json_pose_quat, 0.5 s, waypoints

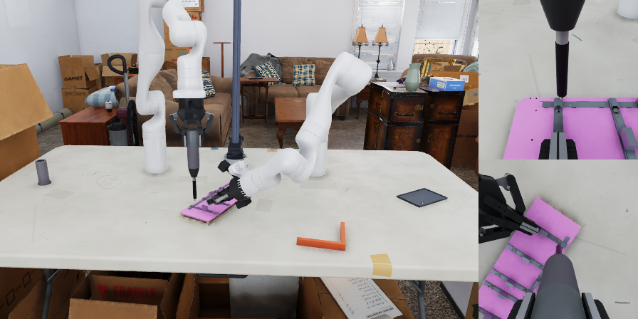R 435 -107 249, -1 0 -100, 11 -99 -1, 38. L 474 -41 62, -39 -75 -53, -89 46 0, 0. Camera 1581 91 585, -94 -4 -33, -5 100 0
{"right": {"position": [0.435, -0.107, 0.249], "rotation": [0.002, -0.999, -0.053, 0.004], "gripper": 0.038}, "left": {"position": [0.474, -0.041, 0.062], "rotation": [0.414, 0.452, -0.749, 0.251], "gripper": 0.000}}

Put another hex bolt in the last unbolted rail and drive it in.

{"right": {"position": [0.436, -0.107, 0.238], "gripper": 0.028}, "left": {"position": [0.474, -0.041, 0.046], "rotation": [0.410, 0.454, -0.751, 0.248]}}
